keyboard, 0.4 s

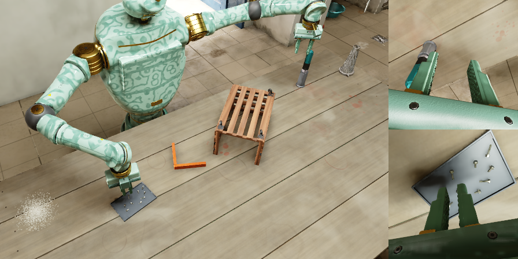R -240 979 633, 0 100 0, 94 0 34, 13. L 502 776 1259, 0 100 0, -99 0 15, 41. Base. Camera 1038, 0 72 70, 100 -1 0

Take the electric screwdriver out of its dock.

L> d57 r4 w63 e18 j1 z6
